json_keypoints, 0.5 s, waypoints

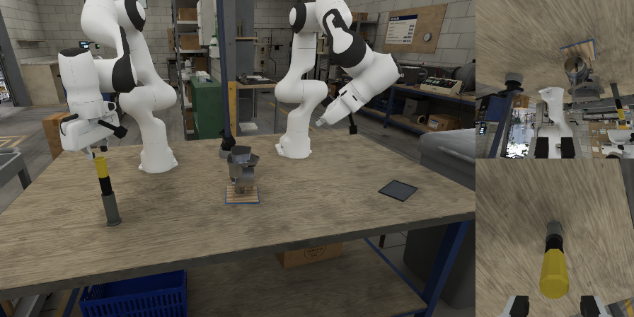R 481 -489 1022, 0 0 -100, 90 -43 0, 46. L 471 248 1061, -40 -58 -71, 82 -57 0, 11. Camera 1310 -239 1325, -89 20 -40, 22 98 -1
{"right": {"points": [481.6, -489.4, 1142.5, 451.5, -475.2, 1022.5, 511.3, -503.4, 1022.4]}, "left": {"points": [518.9, 317.5, 1146.1, 483.2, 238.9, 1061.4, 458.0, 256.4, 1061.4]}}

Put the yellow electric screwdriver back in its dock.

{"done": true}
